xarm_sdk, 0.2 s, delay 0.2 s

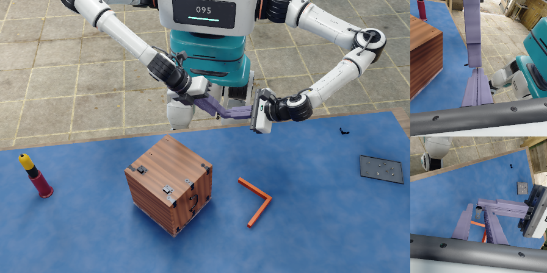R 385 86 251, -22 57 -79, 25 81 52, 26. L 374 113 230, -25 -81 -52, -91 2 41, 0. Base. Camera 1166 181 1091, -62 -11 -78, -17 98 1
right.set_servo_cartesian([384.8, 86.0, 251.3, 146.4, -18.8, 175.0])
right.set_gripper_position(172)
left.set_servo_cartesian([373.8, 112.7, 230.4, 142.2, -48.5, -61.2])
left.set_gripper_position(0)
base.move(0.0, 0.0, 0.0)

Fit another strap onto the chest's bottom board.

right.set_servo_cartesian([384.9, 86.1, 251.4, 146.4, -18.8, 175.0])
right.set_gripper_position(62)
left.set_gripper_position(93)
base.move(-0.2, 0.0, 0.0)
